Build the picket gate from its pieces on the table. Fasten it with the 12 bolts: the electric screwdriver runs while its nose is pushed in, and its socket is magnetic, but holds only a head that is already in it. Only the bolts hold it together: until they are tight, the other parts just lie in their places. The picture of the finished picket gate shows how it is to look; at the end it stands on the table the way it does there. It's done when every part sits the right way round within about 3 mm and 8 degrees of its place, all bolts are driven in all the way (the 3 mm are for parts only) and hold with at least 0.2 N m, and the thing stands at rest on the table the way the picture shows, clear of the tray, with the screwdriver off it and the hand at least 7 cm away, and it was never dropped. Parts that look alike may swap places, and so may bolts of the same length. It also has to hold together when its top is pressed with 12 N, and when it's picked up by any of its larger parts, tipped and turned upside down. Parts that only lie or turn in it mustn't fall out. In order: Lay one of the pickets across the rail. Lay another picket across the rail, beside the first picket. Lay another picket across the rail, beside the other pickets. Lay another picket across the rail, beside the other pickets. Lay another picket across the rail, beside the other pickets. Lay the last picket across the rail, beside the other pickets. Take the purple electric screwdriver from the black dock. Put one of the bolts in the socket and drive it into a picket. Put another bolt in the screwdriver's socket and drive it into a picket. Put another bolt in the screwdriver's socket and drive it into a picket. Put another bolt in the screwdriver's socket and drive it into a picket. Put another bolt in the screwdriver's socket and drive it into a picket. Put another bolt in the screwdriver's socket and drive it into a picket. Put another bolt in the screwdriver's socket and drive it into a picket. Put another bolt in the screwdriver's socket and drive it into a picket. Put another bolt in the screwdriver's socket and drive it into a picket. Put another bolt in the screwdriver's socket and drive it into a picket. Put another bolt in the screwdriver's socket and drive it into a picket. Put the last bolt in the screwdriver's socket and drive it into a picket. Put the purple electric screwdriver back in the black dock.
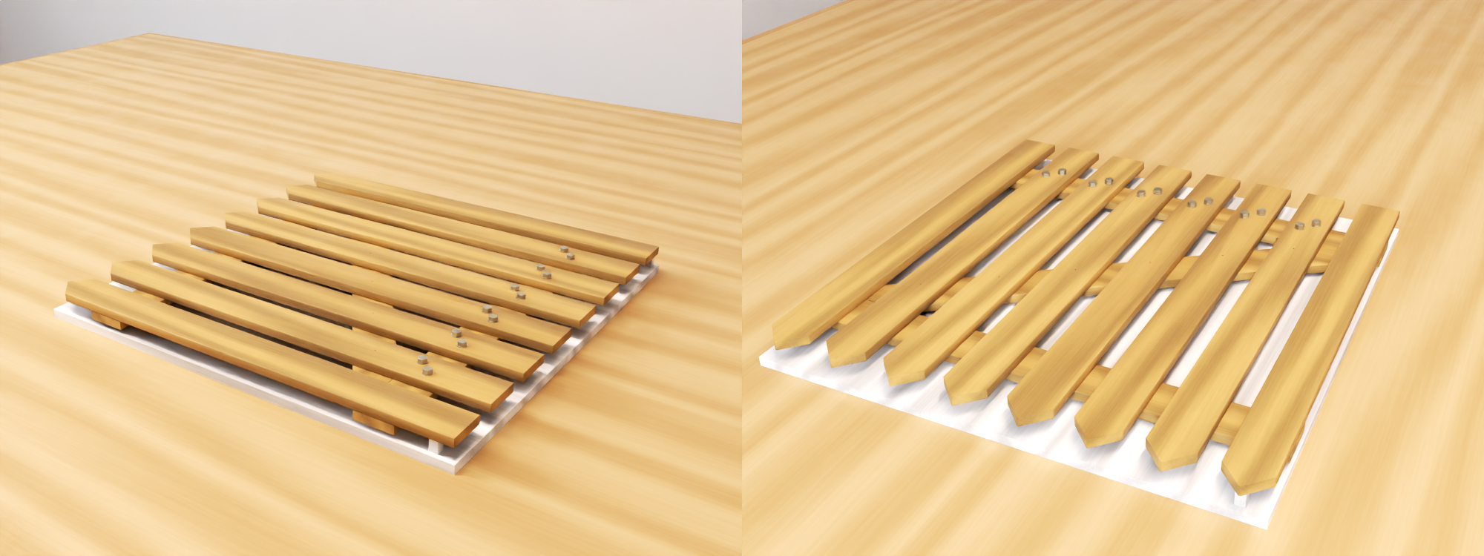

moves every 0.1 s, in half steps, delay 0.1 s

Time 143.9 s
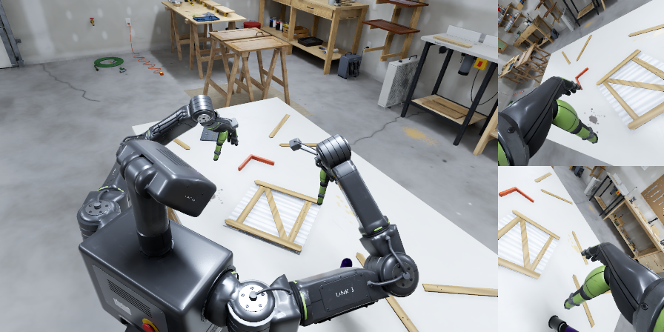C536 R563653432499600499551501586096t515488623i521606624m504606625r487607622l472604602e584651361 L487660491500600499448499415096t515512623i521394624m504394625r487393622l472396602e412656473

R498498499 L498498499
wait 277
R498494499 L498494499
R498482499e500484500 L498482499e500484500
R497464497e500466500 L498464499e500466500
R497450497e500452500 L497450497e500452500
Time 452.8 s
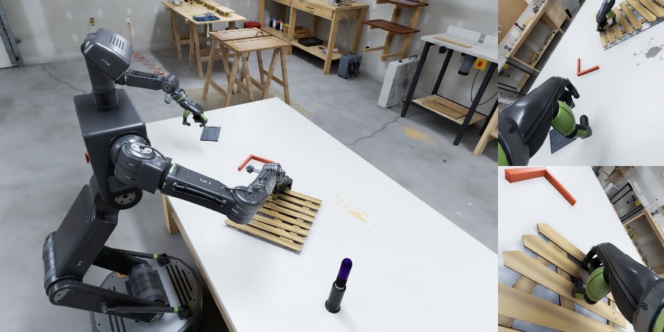C536 R541732516507600497543500590015t517526607i518568607m506544567r490542559l478541554e502665426 L445693588500600500401500510025t517481606i517425608m506456575r490460566l479461560e346640602

Rm500499505r500498504l500499504
Rl501499503
Rl500500502
Rm500500501r500501501l500500501
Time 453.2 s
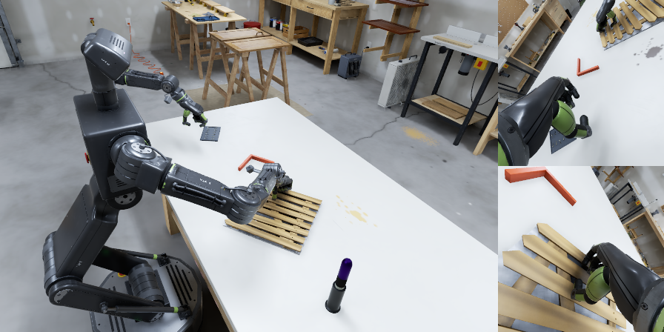C536 R541732516507600497543500590018t517524607i518570607m506543574r490539564l479539559e502665426 L445693588500600500401500510025t517481606i517425608m506456575r490460566l479461560e346640602

R498494499i499500500r500501501
R498488499r500501501
R500484497r500500501
R498486496
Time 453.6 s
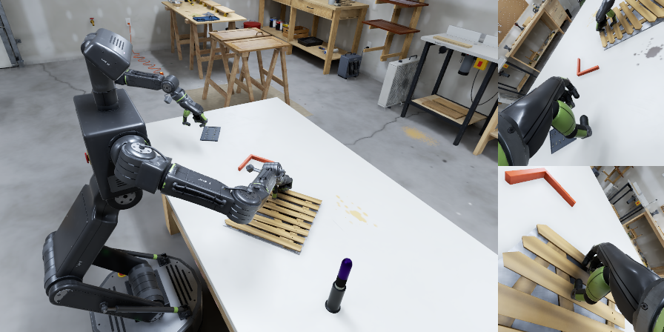C536 R541731516507600497543500590018t517524607i517570607m506543574r490540565l478539559e502664426 L445693588500600500401500510025t517481606i517425608m506456575r490460566l479461560e346640602

hold
R498494499
hold
hold
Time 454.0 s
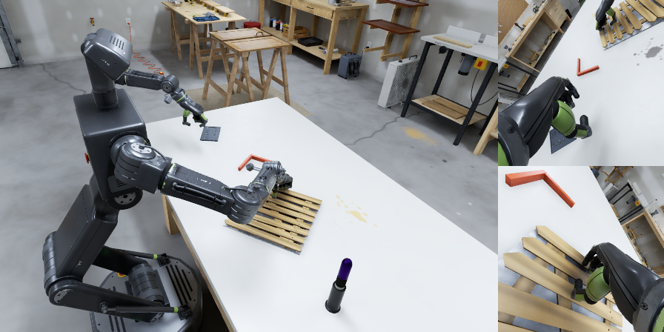C536 R540730516507600497543500590018t517524607i517570607m506543574r490540566l478539559e502663425 L445693588500600500401500510025t517481606i517425608m506456575r490460566l479461560e346640602

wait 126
R500490497
R500480497
R500474497
R498478499
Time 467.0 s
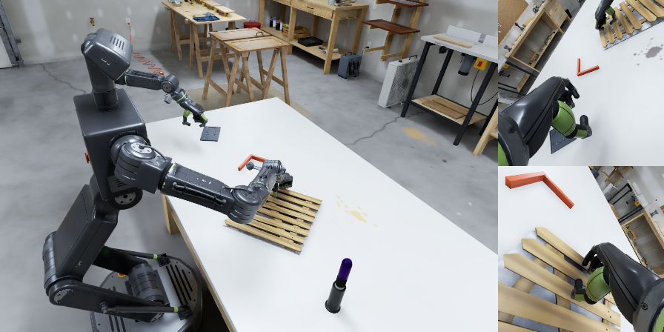C536 R541728516507600497543500590018t517524607i517570607m506543574r490540566l478539559e503663425 L445693588500600500401500510025t517481606i517425608m506456575r490460566l479461560e346640602

R498488499
hold
R500498497
hold
hold
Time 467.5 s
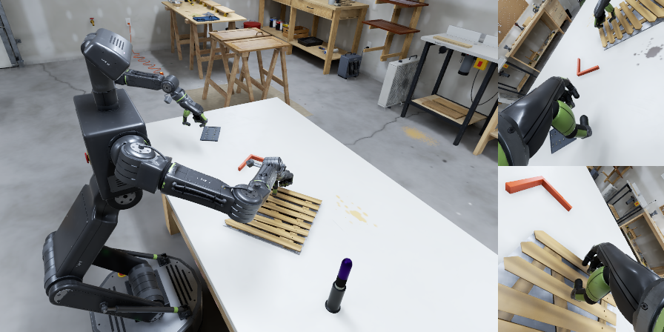C536 R540725516507600497543500590018t517524607i517570607m506543574r490540566l478539559e503662424 L445693588500600500401500510025t517481606i517425608m506456575r490460566l479461560e346640602

Rt503501501
Rt523513503i501503500m499503507r500501503l500500501
Rt542531497i502507499m499511520r499503513l499501507
Rt545549484i504508498m499526528r497519530l495508519
Rt526557471i503505498m500537528r497533534l491520526
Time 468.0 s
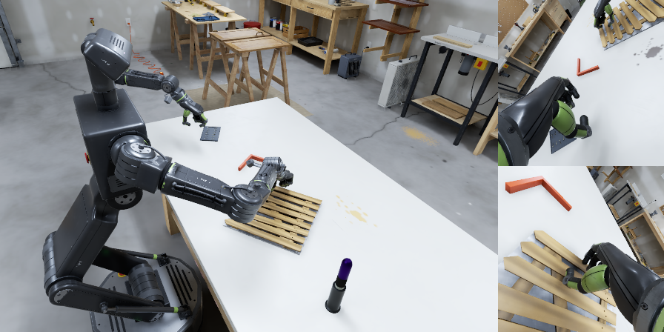C536 R540725516507600497543500590000t560552605i520577606m505554594r489544582l475540568e503662424 L445693588500600500401500510025t517481606i517425608m506456575r490460566l479461560e346640602

Rt507543473i502503498r498532524l493527522
Rt495523486i502502499l493518510
Rt493509496m500505501r500509502l496508504
Rl498504502
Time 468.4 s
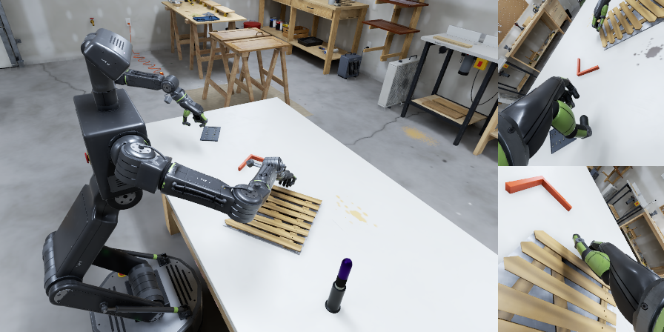C536 R540725516507600497543500590000t567594580i522580605m505583611r487575606l470565589e503662424 L445693588500600500401500510025t517481606i517425608m506456575r490460566l479461560e346640602

hold
Rt500500499
Rl500501500
hold
hold
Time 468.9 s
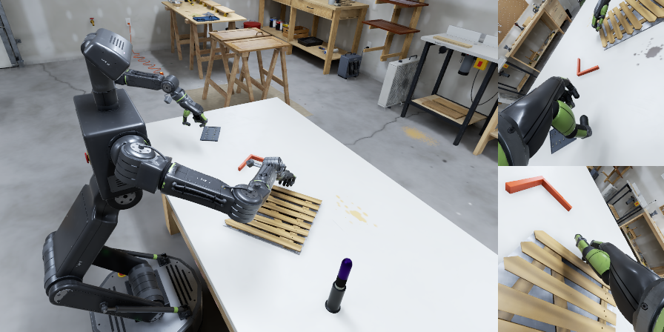C536 R540725516507600497543500590000t565595579i523580605m505584611r487578606l469568591e503662424 L445693588500600500401500510025t517481606i517425608m506456575r490460566l479461560e346640602

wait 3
R500496497
R502492488503504503500
R506486477508508506500
R510478459514516509500
R513470446518522512500
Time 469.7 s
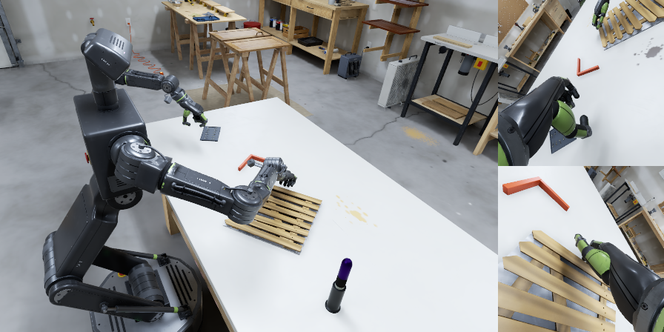C536 R541724514505600499545499589000t565595579i523580605m505584611r487578606l469568591e503661422 L445693588500600500401500510025t517481606i517425608m506456575r490460566l479461560e346640602

R517466439520524514500
R516464436521526515500e486484435
R516466436521526515500
R518464434521528515500
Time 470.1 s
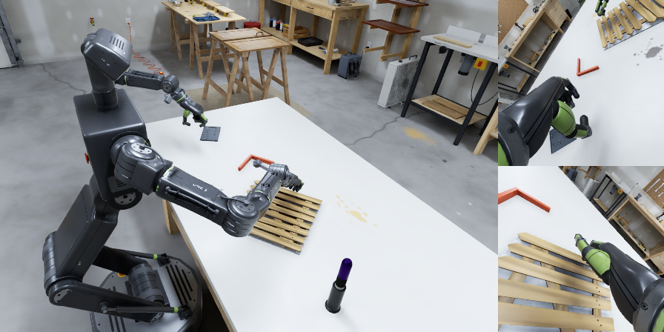C536 R544717502496599513561492579000t565595579i523580605m505584611r487578606l469568591e500659408 L445693587500600500401500510025t517481606i517425608m506456575r490460566l479461560e346640602

R516462436521528515500 L501498498
R516462433521528512500
R516464433521526512500
R516464433521526512500
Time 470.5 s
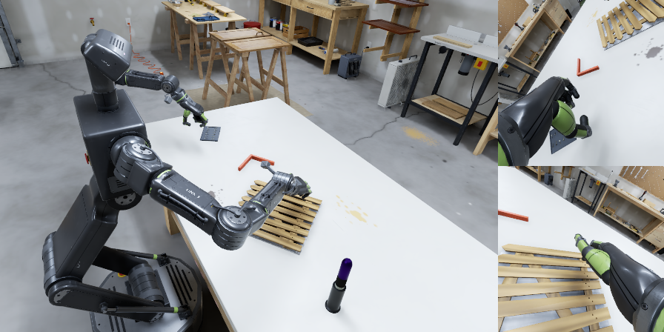C536 R549708487491594532578487561000t565595579i523580605m505584611r487578606l469568591e493655391 L445693587500600500401500510025t517481606i517425608m506456575r490460566l479461560e346641602

R516464433522528511500
R515462432522528511500
R515462432522528511500
R515462432524528509500 L499498502
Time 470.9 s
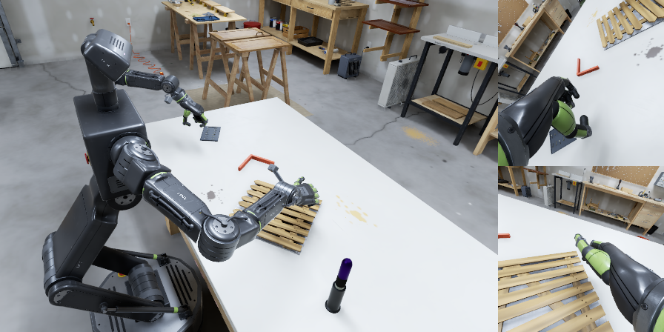C536 R553700473492587549590486541000t565595579i523580605m505584611r487578606l469568591e486651380 L445693587500600500401500510025t517481606i517425608m506456575r490460566l479461560e346641602

R515464432523528506500
R515464432523528506500 L500498500
R515462432523528506500
R514460429525528505500
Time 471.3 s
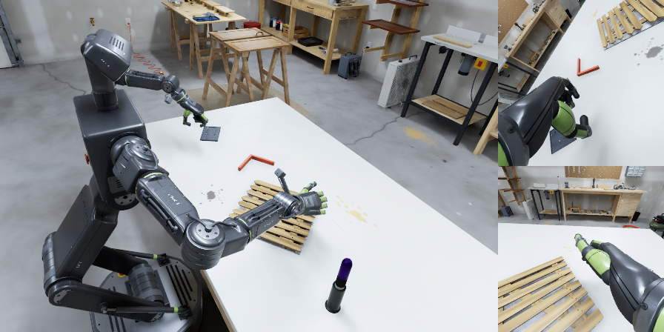C536 R556694461498578563597485521000t565595579i523580605m505584611r487578606l469568591e480646373 L445694588499600500401500510025t517481606i517425608m506456575r490460566l479461560e347641602

R513460430523528503500
R513460430524528502500
R511460429524528502500
R513462430524526502500 L500498500
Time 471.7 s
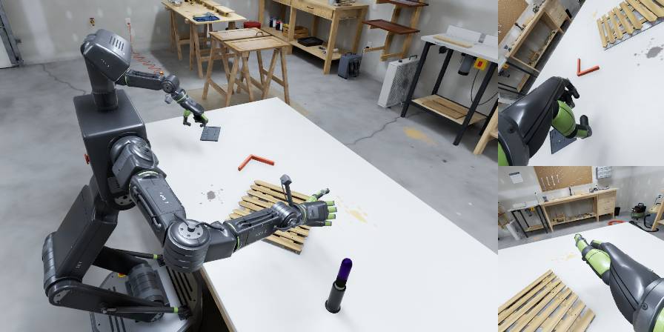C536 R560685446511566575599486498000t565595579i523580605m505584611r487578606l469568591e472639366 L446693587500600500401500510025t517481606i517425608m506456575r490460566l479461560e347641602

R512468445518520500500 L500498500500502500500
R509476458514516499500
R508480465513512497500
R508478465511512496500e482504490
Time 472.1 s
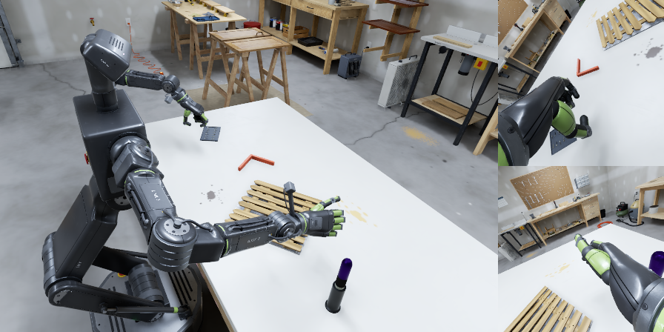C536 R564677433524553581597489479000t565595579i523580605m505584611r487578606l469568591e466633363 L446693587499600500401500511025t517481606i517425608m506456575r490460566l479461560e347641603

R508478462513514497500e478516489 Le502500501
R506476461513514497500e476522488
R509470458514514496500e476518488 Le500488500
R507482457513514497500e478524489
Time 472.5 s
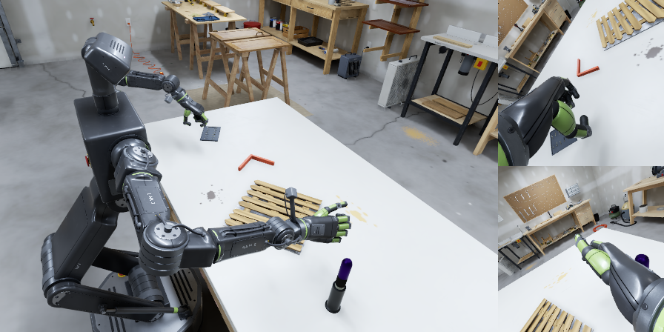C536 R566672426532545583595488470000t565595579i523580605m505584611r487578606l469568591e462636361 L446693588500600500401500511025t517481606i517425608m506456575r490460566l479461560e347642603

R513468446518518491500e475528490 Le501488498
R512476438519520492500e471542492
R517466426526522487500e471546494 L502496501e501492498
R515480419526522487500e473552498
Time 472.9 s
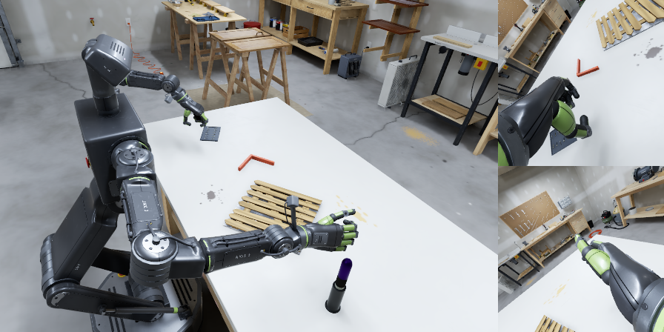C536 R569667415543534584590489458000t565595579i523580605m505584611r487578606l469568591e457642358 L446693588500600500401500511025t517481606i517425608m506456575r490460566l479461560e347642603

R519486414527522483500e482550503 Le501490498
R520516413524520483500e490550510
R516516436518512484500 Le501494498
R510528462512506489500e507516511
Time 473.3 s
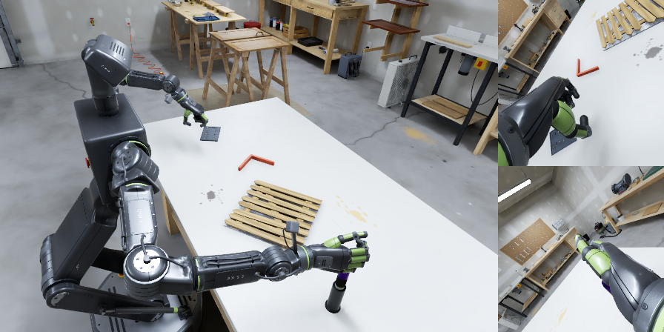C536 R573664397558513580581489443000t565595579i523580605m505584611r487578606l469568591e453652358 L446693587500600500401500511025t517481606i517425608m506456575r490460566l479461560e347640603

R505532475508506494500e511502509 Le500512500
R502516481507504495500e525458505
R504530480505504497500e537440505 L497508503
R506526479505504494500e548442511
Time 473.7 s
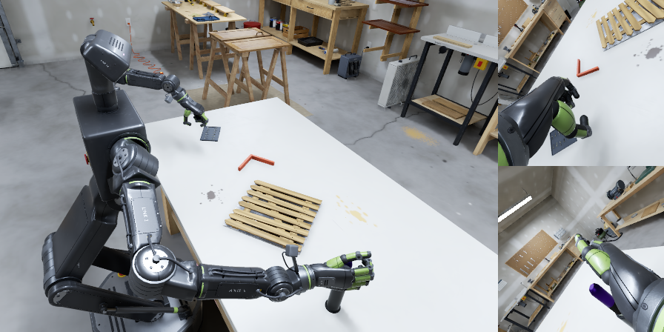C536 R575671390562504579578489439000t565595579i523580605m505584611r487578606l469568591e456651359 L446693587499600500401499511025t517481606i517425608m506456575r490460566l479461560e347640603

R506538477505504494500e559454523
R506544477506504492500
R506552477508504494500
R505548481507502495500
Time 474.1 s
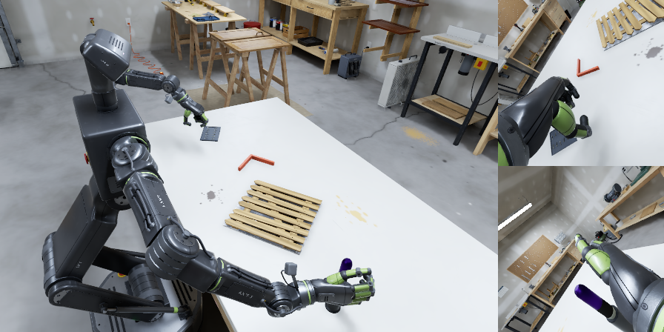C536 R577678384564497577576488436000t565595579i523580605m505584611r487578606l469568591e469640364 L446693587500600500401500511025t517481606i517425608m506456575r490460566l479461560e347640603

R503536487504502495500
R502518494
hold
R497496500
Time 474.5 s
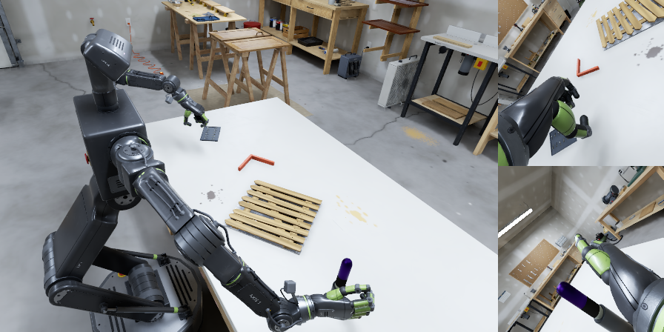C536 R578687381565493576575487435000t565595579i523580605m505584611r487578606l469568591e480642372 L446694587499600500401499511025t517481606i517425608m506456575r490460566l479461560e347640603

hold
hold
hold
hold
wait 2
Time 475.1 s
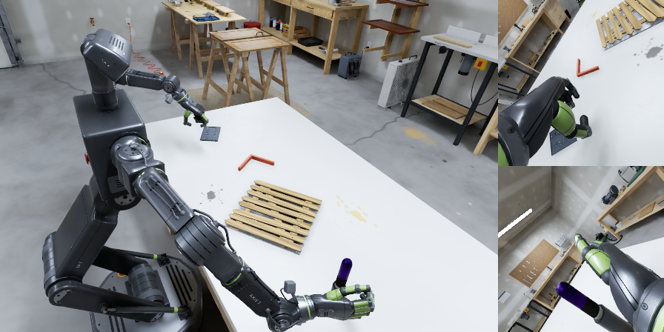C536 R578686381565493576575488435000t565595579i523580605m505584611r487578606l469568591e479641372 L446694587499600500401499511025t517481606i517425608m506456575r490460566l479461560e347640603

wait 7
R501498506e497504497
R500498518
R503498534e495506496
R507496552
R506498559e500506500
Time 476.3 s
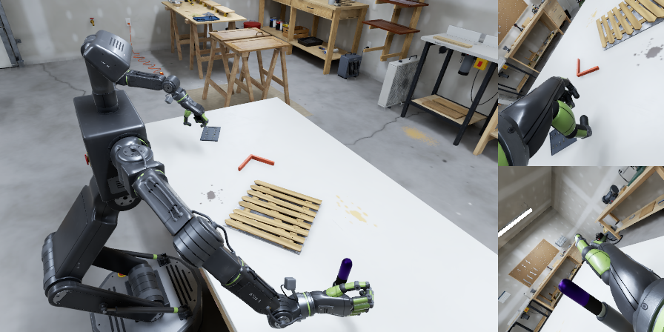C536 R579687384565493575574488434000t565595579i523580605m505584611r487578606l469568591e479642371 L446694587499600500401499511025t517481606i517425608m506456575r490460566l479461560e347641603

R504496558
R499500551
R499498546e500506503
R497498539
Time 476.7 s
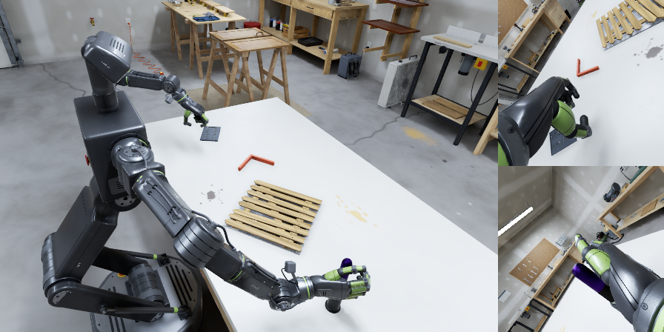C536 R580687396565493575574488434000t565595579i523580605m505584611r487578606l469568591e479643372 L446694587499600500401500511025t517481606i517425608m506456575r490460566l479461560e347642603

R496500530
R498498524
R497498516
R496498507
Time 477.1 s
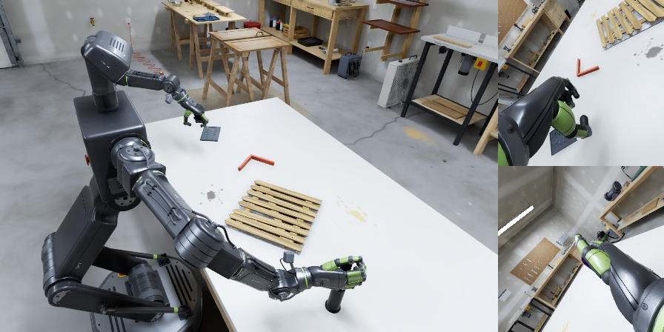C536 R579687404565493575575488434000t565595579i523580605m505584611r487578606l469569591e479644372 L446694587499600500401499511025t517481606i517425608m506456575r490460566l479461560e347641603

hold
hold
Ri500487493m500486492r501486492l501490493
hold
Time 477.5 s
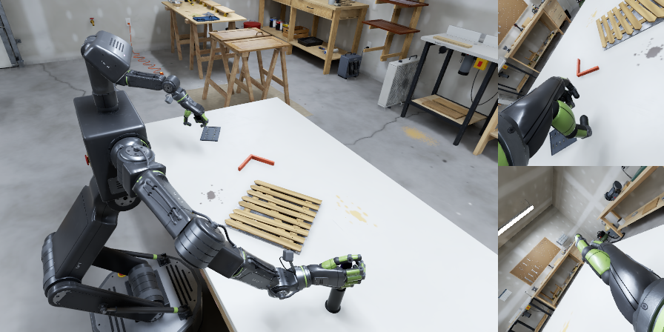C536 R579687404565493576575488435000t565595579i523580604m505583611r487578605l469568591e479644372 L446694587499600500401499511025t517481606i517425608m506456575r490460566l479461560e347641603

R499496502i500488492m500487491r500487492l501490493
Ri500490491m500489490r500490490l500503503
R497498500i500491491m500490490r500491490
Ri500492490m500491489r500492489
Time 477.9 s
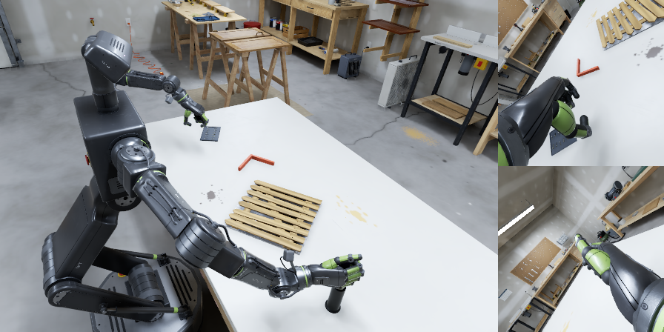C536 R579687404565493576575487435000t565595579i523562592m505564597r488559592l469561587e480644372 L446694587499600500401499511025t517481606i517425608m506456575r490460566l479461560e347641603

Ri500494490m500493489r500494489
Ri500500501m500493489r501497495
Rm500493488r500501503
Ri500500499m500500499r500500499l500497498
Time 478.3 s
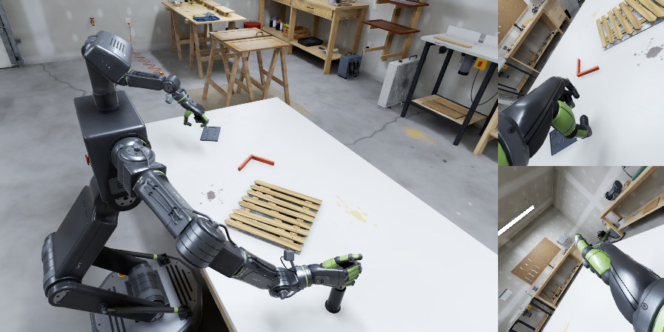C536 R580687405565493576575488435000t565595579i522557587m505554584r488552583l469564589e480644372 L446694588499600500401499511025t517481606i517425608m506456575r490460566l479461560e347641603

R496498499i500499498m500500499r500499499
R498498499m500499498r500499498l500497498
R503496500i500498497m500499497r500499498l500497498
R506496499m500499497r500498497l501497497
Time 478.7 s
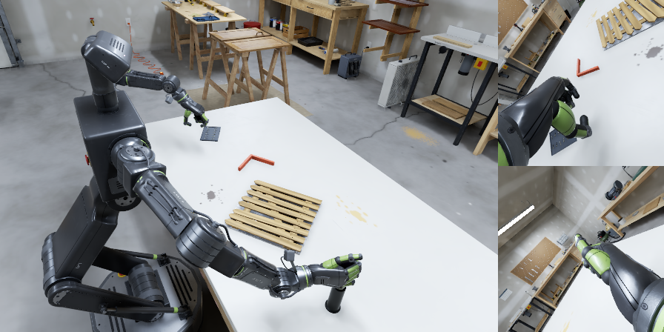C536 R580687404565493576575487435000t565595579i522557586m505553583r488552583l469561587e480644373 L446694587499600500401499511025t517481606i517425608m506456575r490460566l479461560e347641603

Ri500498496m500499497l501497497
Ri500498497m500499497r500499497l501497498
Ri500498497m500499496r500499497
Ri500498497m500499496r500499497l500499499
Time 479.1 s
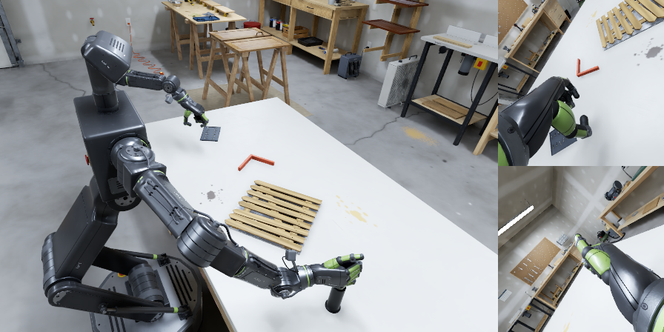C536 R581687404565493575575488434000t565595579i522555583m505551581r488550581l470557583e480644373 L446694587499600500401499511025t517481606i517425608m506456575r490460566l479461560e347641603

Rr500499497l500499499
Ri500498497m500499496r500499497
Rr500499497l500499499
Ri500498497m500499496r500499497l500499499
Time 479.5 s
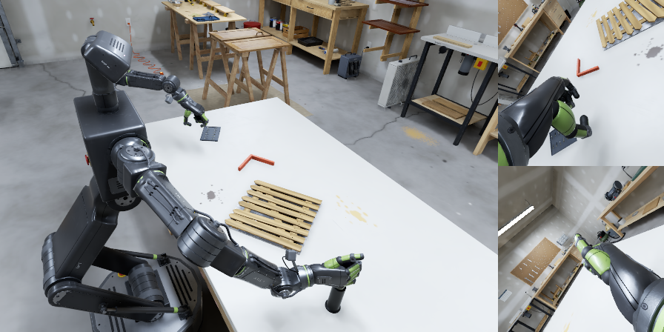C536 R581687404565493576575488435000t566595579i522553581m505550580r488548579l470556582e481644373 L446694588499600500401499511025t517481606i517425608m506456575r490460566l479461560e347641603

Rm500499496r500499497
Ri500499497r500499497l500499499
Ri500499497m500499496r500499497
Rr500499497l500499499
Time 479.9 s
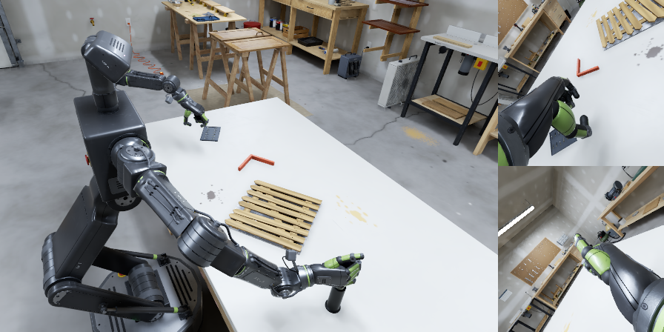C536 R581687405565493576575487435000t566595579i522552581m505548579r488547578l470555581e481644373 L446694588499600500401499511025t517481606i517425608m506456575r490460566l479461560e347641603

Ri500499497m500499496l500499499
Ri500499497r500499497
Rm500499496l500499499
Ri500499497r500499497
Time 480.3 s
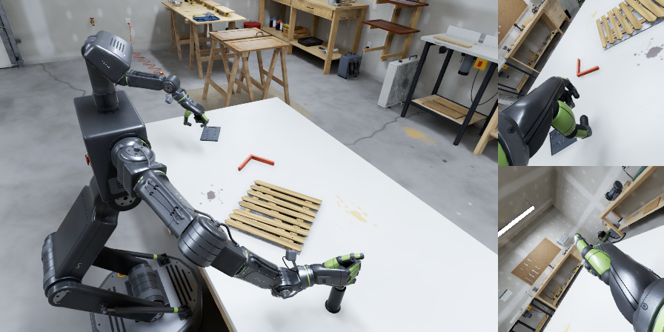C536 R581687405565493576575487435000t566594579i522551580m505547578r488546577l470554580e481644373 L446694588499600500401499511025t517481606i517425608m506456575r490460566l479461560e347641603

Rl500499499
Ri500499497m500499496r500499497
Rl500499499
Ri500499497
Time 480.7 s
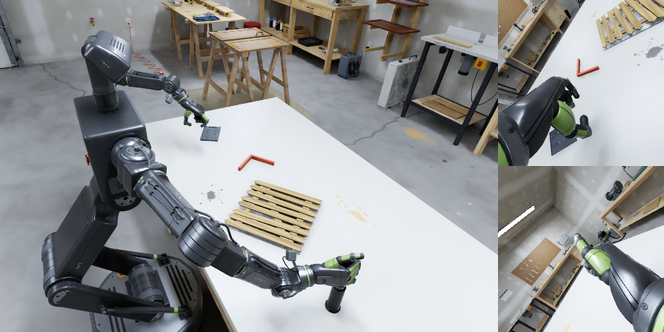C536 R581687405565492576575487435000t567594579i522550579m505546577r488545577l470554580e481644373 L446694588499600500401499511025t517481606i517425608m506456575r490460566l479461560e347641603

Rm500499496r500499497l500499499
Ri500499497
hold
Ri500499497m500499496r500499497
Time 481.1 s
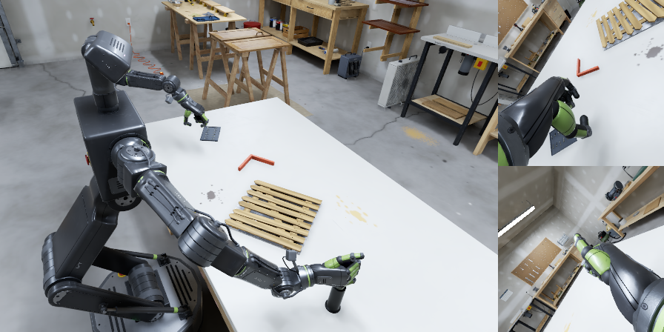C536 R581687405565492576575487435000t567594579i522549579m505546577r488545576l470553579e481644373 L446694588499600500401499511025t517481606i517425608m506456575r490460566l479461560e347641603

Rl500499499
hold
Ri500499497m500499496r500499497
hold
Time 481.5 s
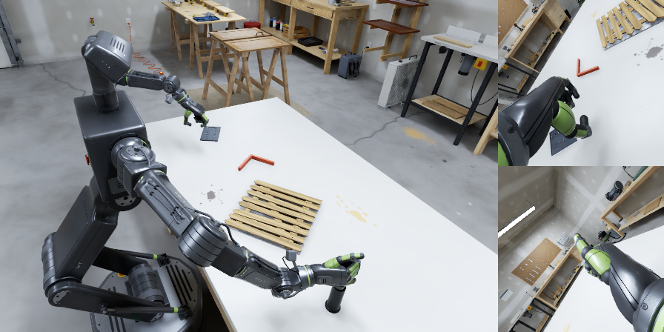C536 R581687405565492576575487435000t567594579i522549579m505545577r488544576l470553579e481644373 L446694588499600500401499511025t517481606i517425608m506456575r490460566l479461560e347641603

hold
Ri500499496m500500496r500499497l501499499
hold
hold
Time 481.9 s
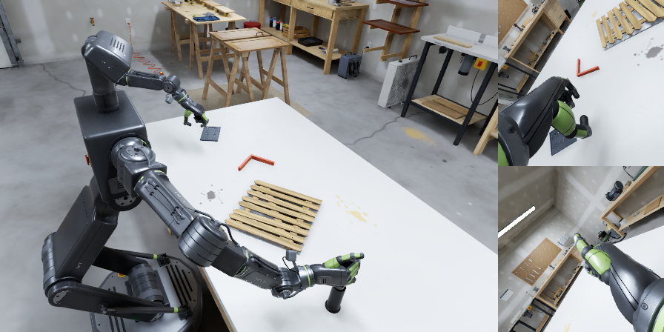C536 R581687405565492576575487435000t567594579i522548578m505545576r488544576l471552579e481644373 L446694588499600500401499511025t517481606i517425608m506456575r490460566l479461560e347641603

Rr500499497l500499499
hold
hold
Rr500499497
hold
hold
Rr500499496
hold
hold
Rm500500496
hold
hold
Ri500499496l500499499
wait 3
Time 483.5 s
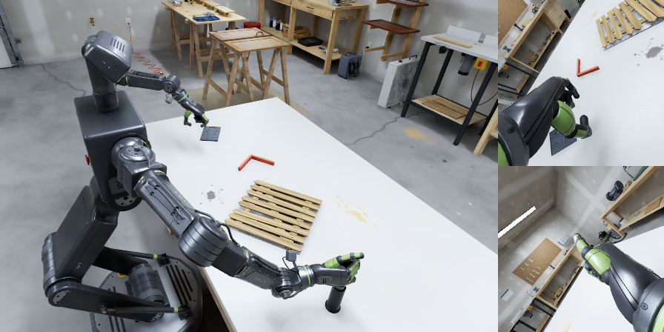C536 R581687405565492576575487435000t567594579i522548578m505544576r488542574l471551579e481644373 L446694588499600500401499511025t517481606i517425608m506456575r490460566l479461560e347641603

Rm500500496
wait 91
R496494499 L497500503500498500500t501489500i501512500
R496482499 L500504510500496500500
R494462498m500500496 L501510521500490500500i501512500
